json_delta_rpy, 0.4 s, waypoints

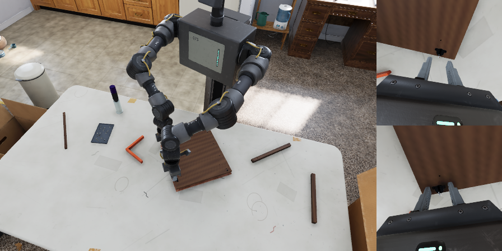R 507 18 53, 0 0 -100, 55 84 0, 43. L 634 178 88, 0 0 -100, 54 84 0, 36. Base. Camera 1070 586 1166, -52 -38 -76, -60 80 1

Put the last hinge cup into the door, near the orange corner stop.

{"right": {"position": {"x": 0.7, "y": -0.2, "z": 15.6}, "rotation": {"roll": -0.2, "pitch": 0.3, "yaw": -0.6}}, "left": {"position": {"x": -0.1, "y": -0.1, "z": 0.1}, "rotation": {"roll": 0.0, "pitch": 0.1, "yaw": 0.1}}, "base": {"forward": 0.0, "left": 0.0, "turn_left": -0.1}}
